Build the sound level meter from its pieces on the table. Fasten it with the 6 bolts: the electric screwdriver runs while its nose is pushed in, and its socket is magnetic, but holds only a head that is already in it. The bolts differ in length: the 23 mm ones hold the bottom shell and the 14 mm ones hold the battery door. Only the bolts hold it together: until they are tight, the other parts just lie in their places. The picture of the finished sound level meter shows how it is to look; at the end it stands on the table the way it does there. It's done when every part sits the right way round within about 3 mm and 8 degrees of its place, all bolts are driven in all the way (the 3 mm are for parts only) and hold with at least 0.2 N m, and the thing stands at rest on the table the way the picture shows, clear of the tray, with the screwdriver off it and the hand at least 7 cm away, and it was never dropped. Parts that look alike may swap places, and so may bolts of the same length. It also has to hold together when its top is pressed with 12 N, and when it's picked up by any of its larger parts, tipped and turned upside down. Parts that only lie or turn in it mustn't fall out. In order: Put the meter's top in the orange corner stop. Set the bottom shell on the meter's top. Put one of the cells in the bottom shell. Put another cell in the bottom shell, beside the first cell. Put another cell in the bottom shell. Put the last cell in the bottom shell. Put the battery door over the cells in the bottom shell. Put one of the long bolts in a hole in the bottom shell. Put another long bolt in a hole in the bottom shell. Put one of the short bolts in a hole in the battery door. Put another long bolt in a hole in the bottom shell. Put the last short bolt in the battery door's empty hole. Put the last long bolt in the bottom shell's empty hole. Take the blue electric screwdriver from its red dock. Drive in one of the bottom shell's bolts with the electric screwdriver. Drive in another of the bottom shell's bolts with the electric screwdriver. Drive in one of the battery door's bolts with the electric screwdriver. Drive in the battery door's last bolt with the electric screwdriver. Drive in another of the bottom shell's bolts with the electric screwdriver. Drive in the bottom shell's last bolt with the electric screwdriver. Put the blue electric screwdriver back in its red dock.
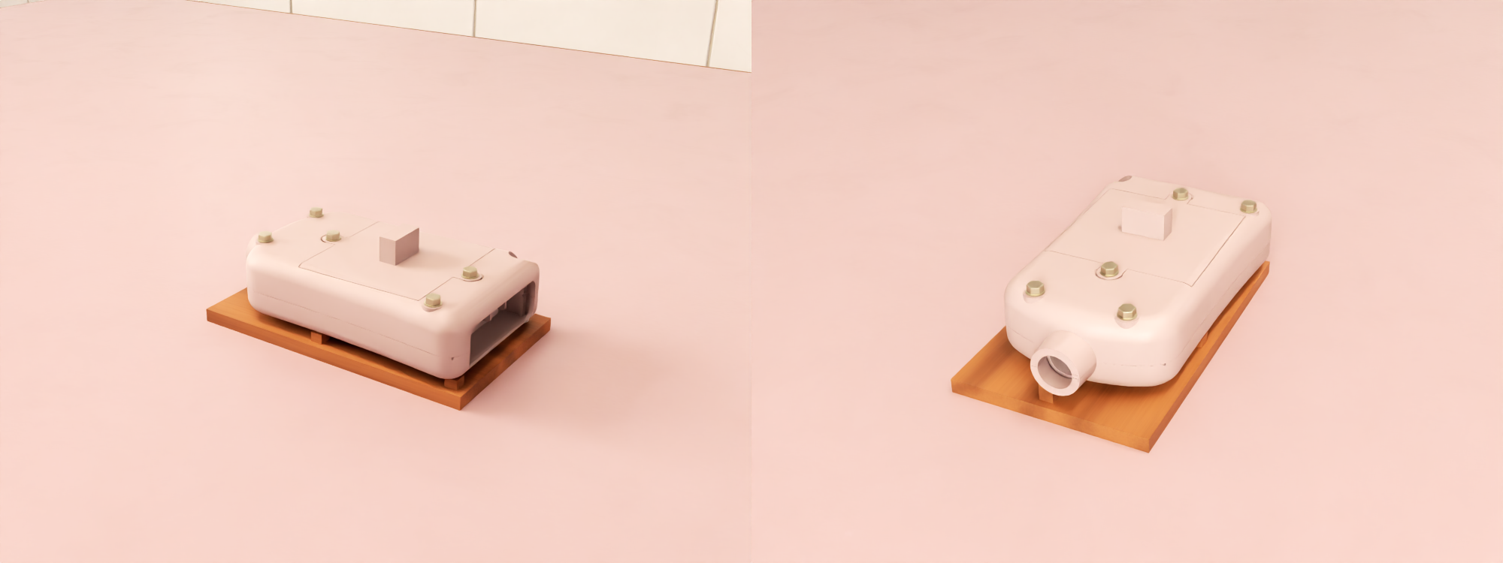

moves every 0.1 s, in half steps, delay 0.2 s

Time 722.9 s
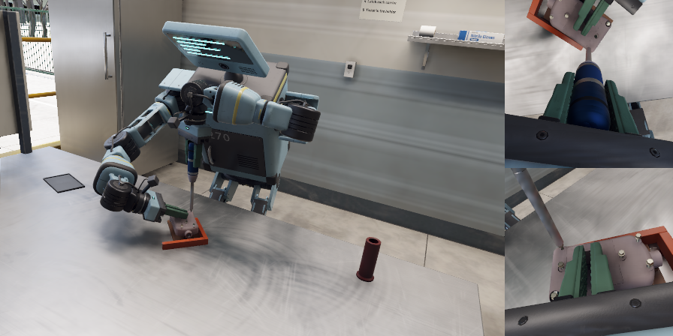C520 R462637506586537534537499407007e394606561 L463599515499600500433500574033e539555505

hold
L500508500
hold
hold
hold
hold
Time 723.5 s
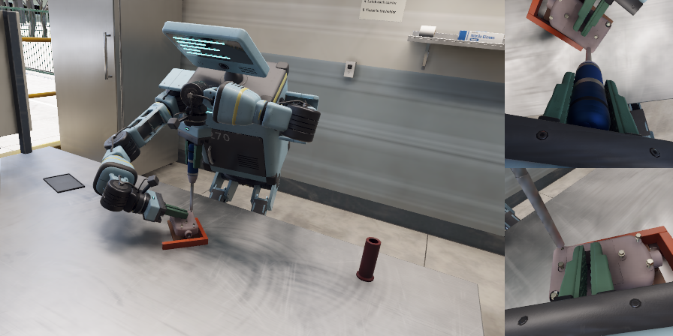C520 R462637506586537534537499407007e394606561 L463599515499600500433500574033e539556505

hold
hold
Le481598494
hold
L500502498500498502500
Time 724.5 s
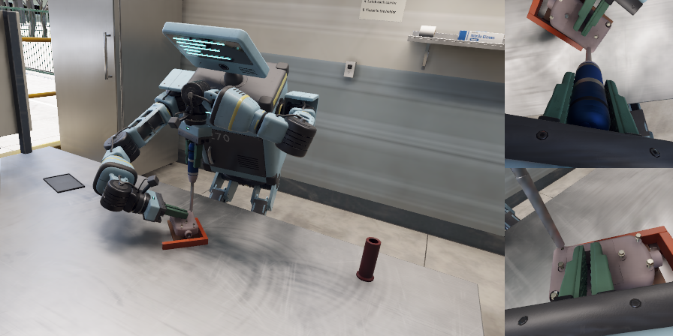C520 R462637506586537534537499407007e394607561 L463599516499600499433500574033e537565504

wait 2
L500500500
L498504500
L498506500
L498508500
hold
L500508498
hold
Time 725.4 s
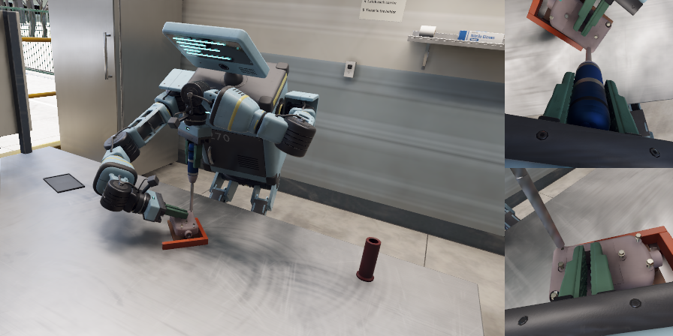C520 R462637506586537534537499407007e394607560 L463599516499600499433500574033e537566504

hold
L498508500
hold
hold
L500508498
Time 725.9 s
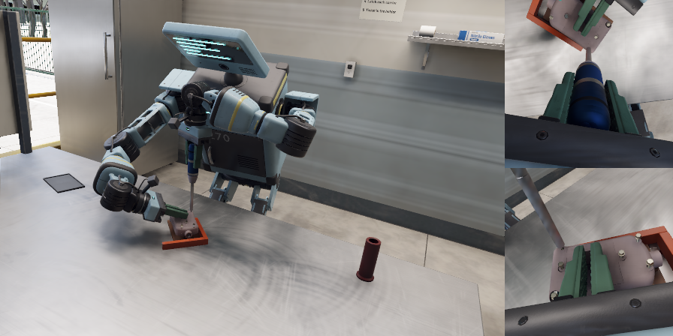C520 R462637506586537534537499407007e394607560 L463600516499600499433500574033e537566504

hold
hold
L498508500
hold
hold
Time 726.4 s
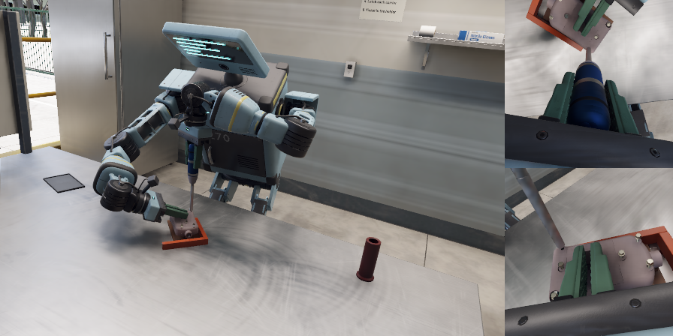C520 R462637506586537534537499407007e394607560 L463600516499600499433500574033e537566504

hold
hold
Le487556503
hold
L502510498
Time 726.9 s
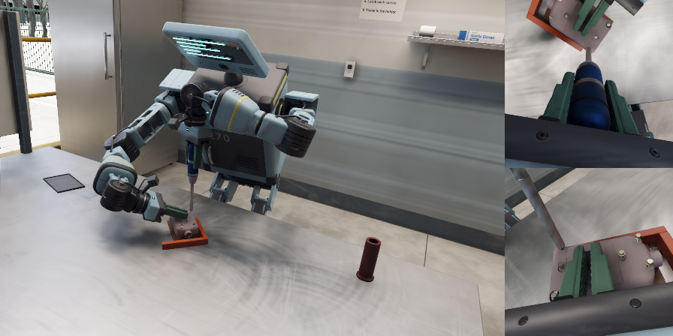C520 R462637506586537534537499407007e394606560 L463600516499600499433500574033e536570504

hold
hold
hold
hold
L502508500
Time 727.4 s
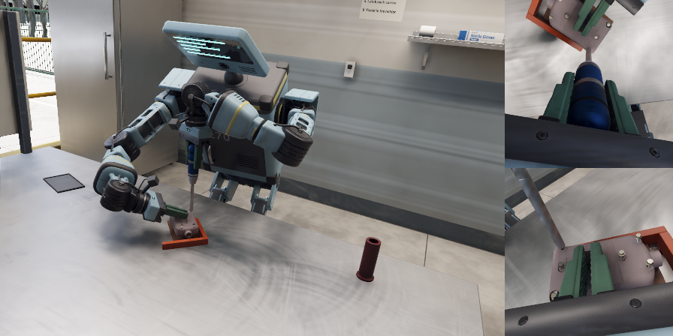C520 R462637506586537534537499407007e394606561 L464600516499600499433500574033e535573504

hold
hold
L500508498
hold
L500508500
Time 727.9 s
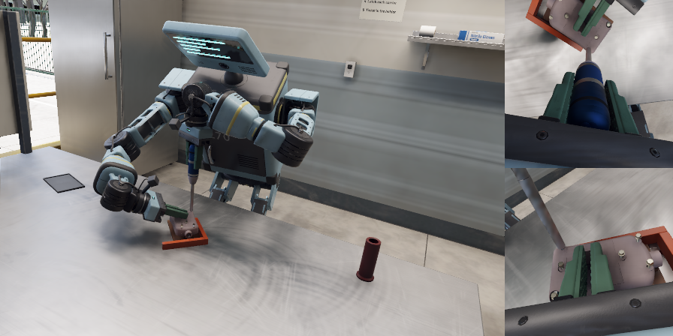C520 R462637506586537534537499407007e394606561 L464600516498600499433500574033e536573504

L500508500
hold
hold
L500510500
hold
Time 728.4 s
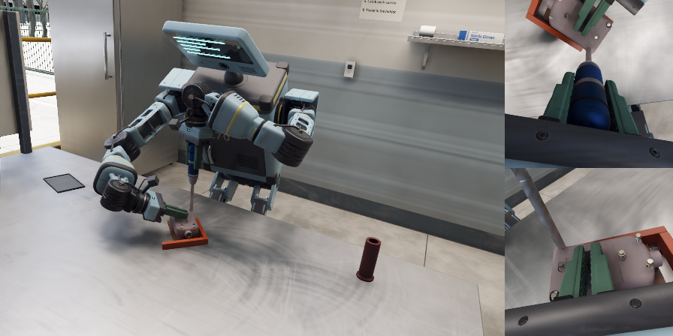C520 R462637506586537534537499407007e394606561 L464600516499600499433500574033e536573504

hold
hold
hold
hold
hold
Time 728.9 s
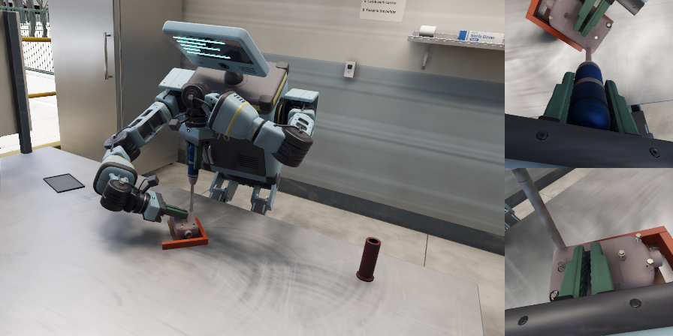C520 R462637506586537534537499407007e394606561 L464601516499600499433500574033e536573504

hold
hold
hold
L500510498
hold
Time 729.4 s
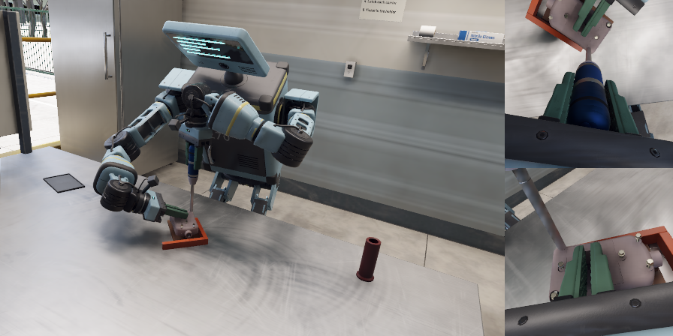C520 R462637506586537534537499407007e394606561 L464601516499600499433500574033e536573504

L500508500
hold
hold
hold
hold
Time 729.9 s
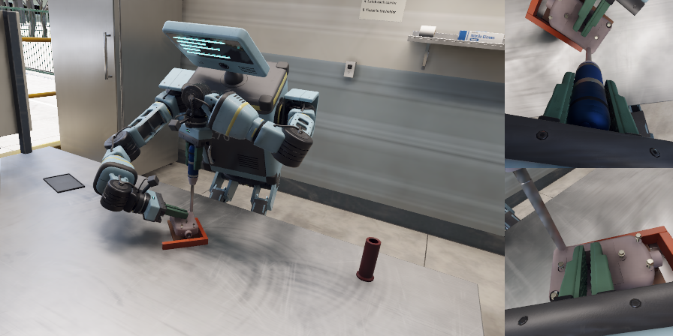C520 R462637506586537534537499407007e394606561 L464601516499600499433500574033e536573504

L500510498
hold
hold
hold
hold
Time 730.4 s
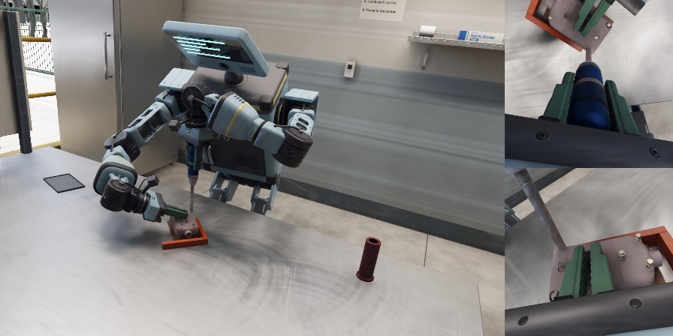C520 R462637506586537534537499407007e394606561 L464601516499600499433500574033e536573504

hold
hold
hold
hold
L502508500
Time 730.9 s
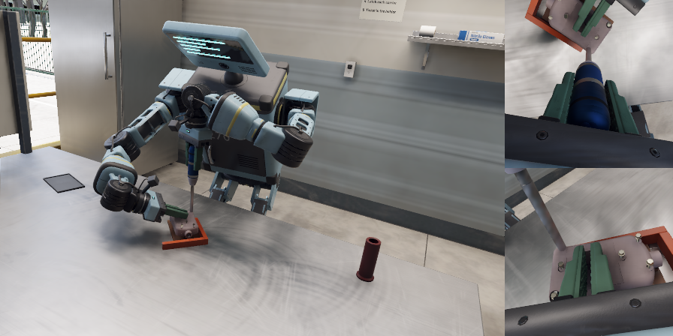C520 R462637506586537534537499407007e394606561 L464601516499600499433500574033e536573504

hold
L500510500
hold
hold
hold
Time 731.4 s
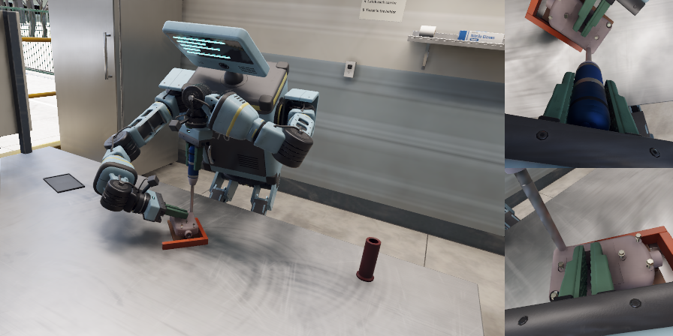C520 R462637506586537534537499407007e394606561 L464601516499600499432500574033e536574504

hold
hold
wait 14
Le484552507
hold
hold
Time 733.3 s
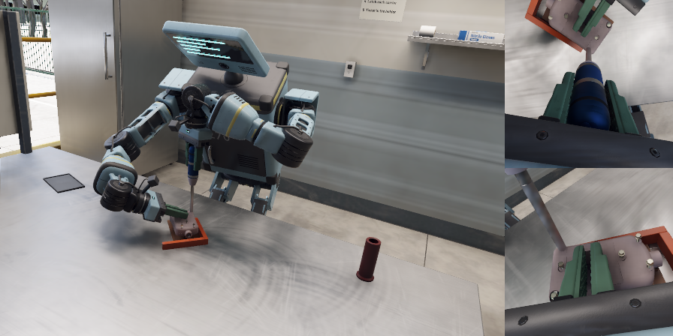C520 R462637506586537534537499407007e394606561 L464601516499600499433500574032e534577505

hold
hold
hold
hold
hold
hold
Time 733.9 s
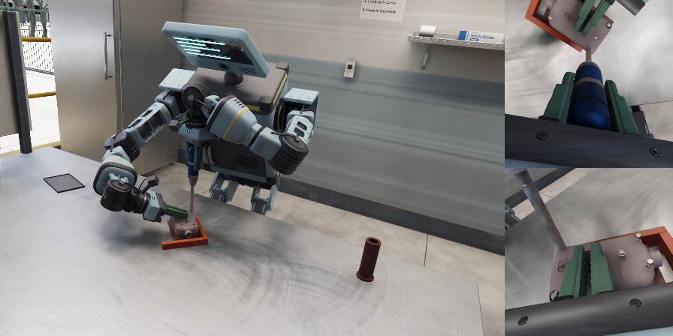C520 R462637506586537534537499407007e394607561 L464601516499600499433500574033e533579505

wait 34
L500508500
L500504500e504494499
L500498500e507484497
L502492498e507478497
L500484498e505474497
L497476497e498468498
L486474497e490462500
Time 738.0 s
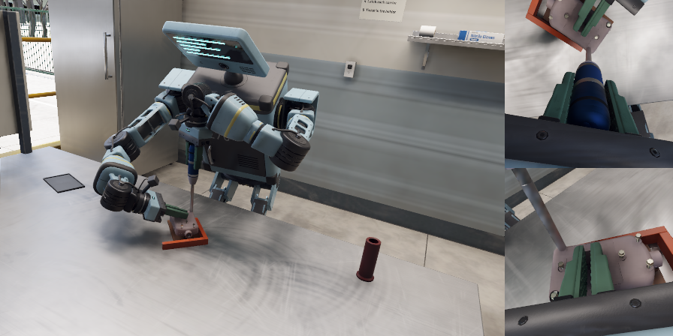C520 R462637506586537534537499407007e394606561 L464599515499600499433500574033e535575505

L471482492e483458502
L460490487e474456507
L454496486e469460510
L454500486e469462512
Re498506500 L459506489e473468511
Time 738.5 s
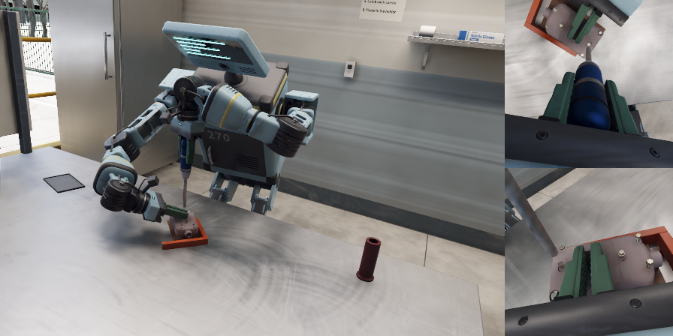C520 R462637506586537534537499407007e394606561 L454596513499600499433500574033e529564506

L469508491e480474508
L483514494e491486504
L493508496
L500510500
L500502498
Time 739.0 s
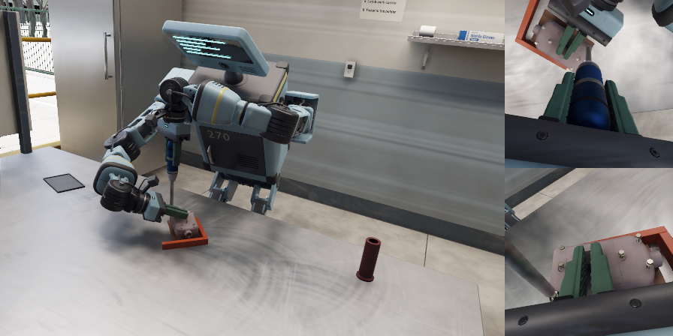C520 R462637506586537534537499407007e394606561 L448599511499600499433500574033e525559508

hold
L500500500
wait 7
L500500500
L500504500
L502506500
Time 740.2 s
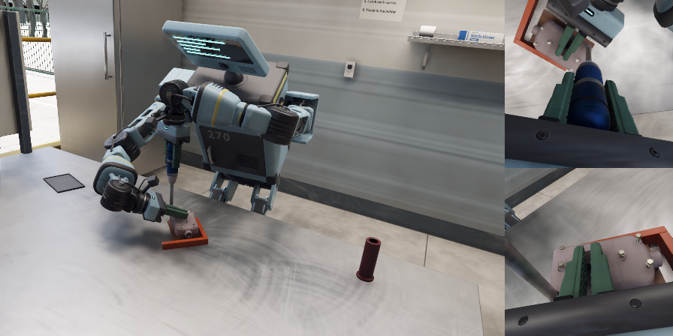C520 R462637506586537534537499407007e394606561 L448599511499600499433500574033e525560508

L502506500
hold
L500506500
L500508500
hold
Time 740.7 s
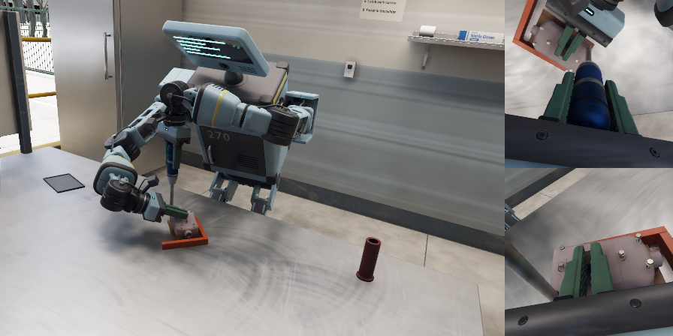C520 R462637506586537534537499407007e394606561 L449600511498600499433500574033e525560507

L500508498
hold
hold
L500508498
hold
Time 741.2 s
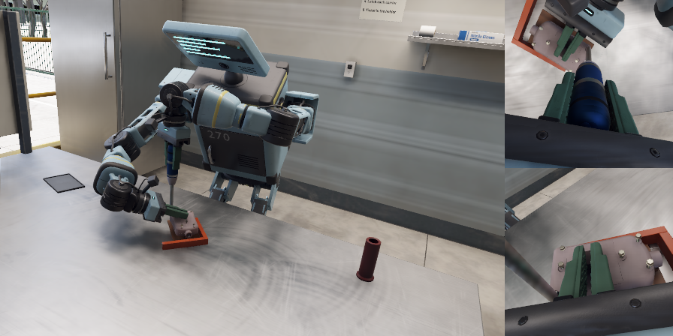C520 R462637506586537534537499407007e394606561 L449601511499600499433500574032e525560507

L500506500
hold
L500508498
hold
hold
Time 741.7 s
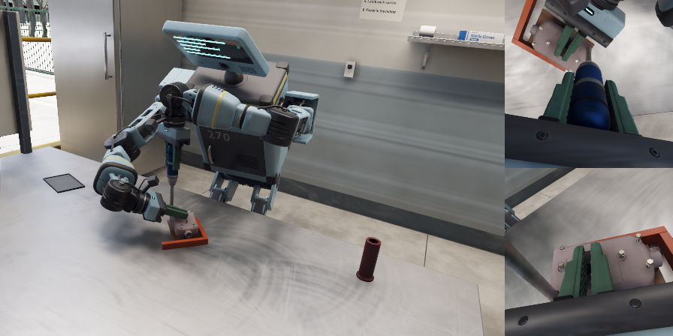C520 R462637506586537534537499407007e394606561 L449601512499600499433500574033e525561507

hold
hold
hold
Le481576502
L500504498
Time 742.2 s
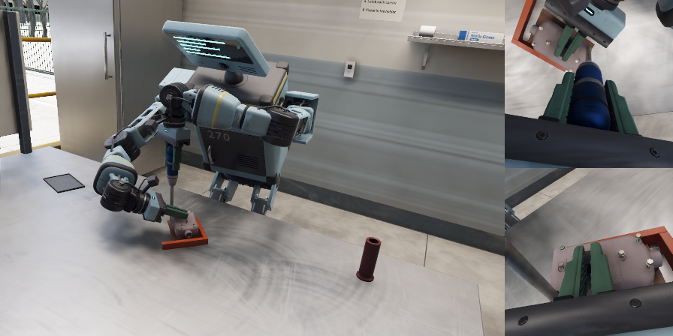C520 R462637506586537534537499407007e394606561 L449601511499600499433500574033e525561507

L500500498e494518501
L498492498
L498494498
hold
L500494500500500500500
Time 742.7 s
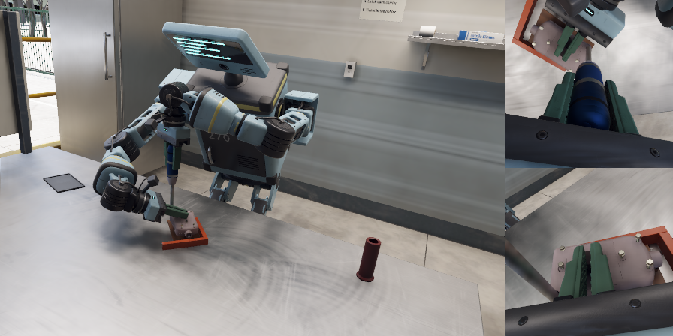C520 R462637506586537534537499407007e394607561 L448601511499600499433500574033e523569508

hold
hold
hold
L500504498
L500506498
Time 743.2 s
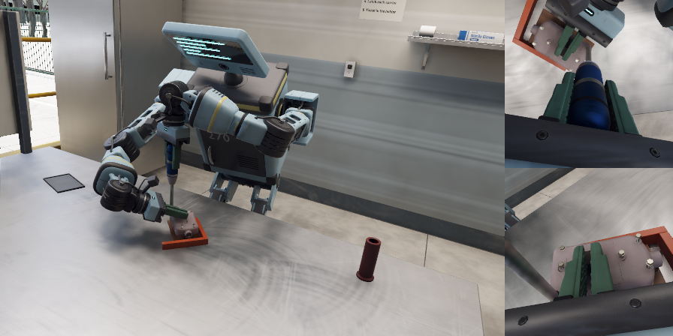C520 R462637506586537534537499407007e394607561 L448600511499600499433500574033e522568508

L500506498
L500506500
hold
L500508500
hold
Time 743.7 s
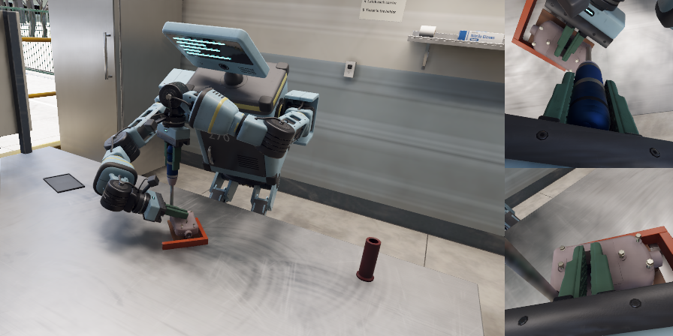C520 R462637506586537534537499407007e394607561 L448601511499600499433500574033e523569508

L500508498
hold
L500508498
hold
L500508500
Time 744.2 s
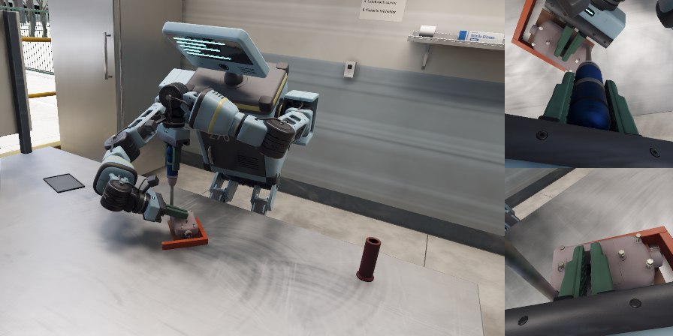C520 R462637506586537534537499407007e394607561 L448601511499600500433500574033e523569508

hold
L500508498
L500508498
hold
hold
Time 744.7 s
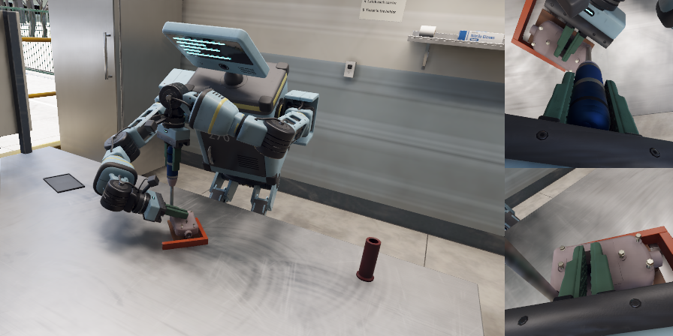C520 R462637506586537534537499407007e394607561 L448602511499600500433500574033e523569508

hold
Le489542506
hold
hold
L500508500
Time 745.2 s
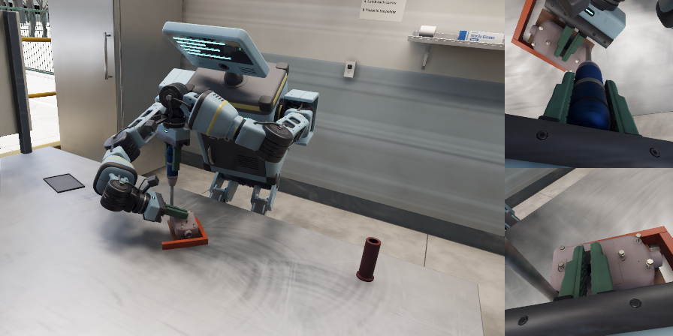C520 R462637506587537534537499407007e394607561 L448602511499600499433500574033e521574508

hold
hold
hold
L500508498
hold
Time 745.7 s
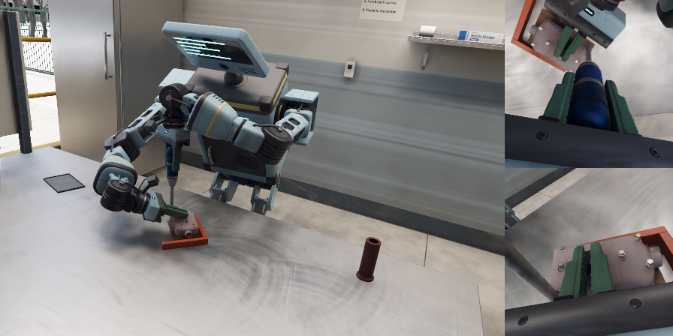C520 R462637506587537534537499407007e394607561 L448602511499600499433500574033e521574508

hold
L500510498
hold
hold
hold
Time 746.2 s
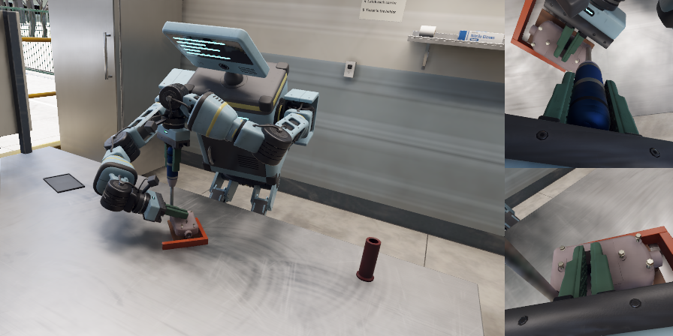C520 R462637506587537534537499407007e394607561 L448602511499600499433500574033e521574508

hold
hold
hold
hold
L500510500
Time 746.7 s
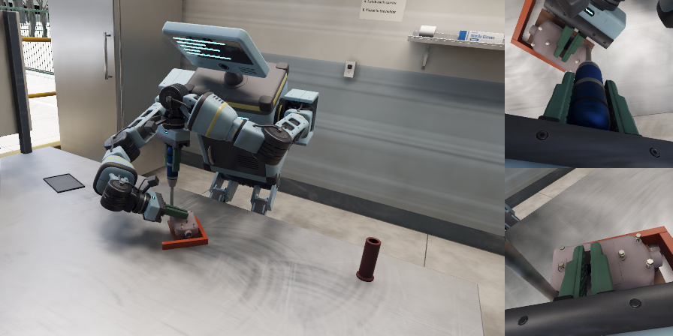C520 R462637506587537534537499407007e394607561 L448602511499600499433500574033e521575508

hold
L500508498
hold
L500508498
hold
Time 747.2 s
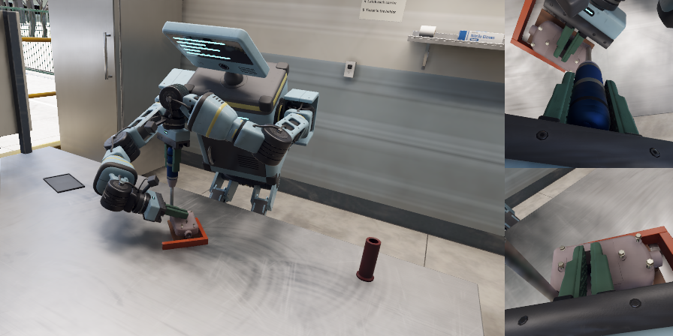C520 R462637506587537534537499407007e394607561 L448602511499600499433500574033e521575508

hold
L500510500
hold
hold
L500508498
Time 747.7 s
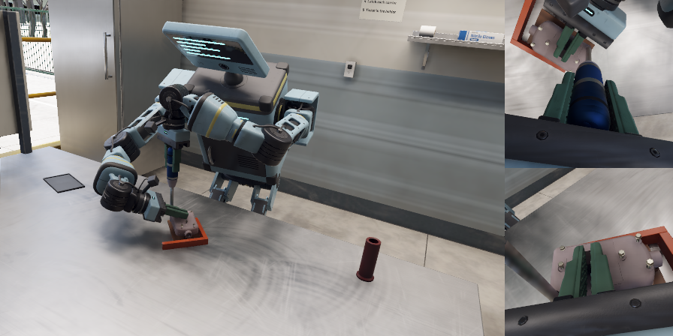C520 R462637506587537534537499407007e394607561 L448603511499600499433500574033e521575508

hold
hold
L500510498
hold
hold
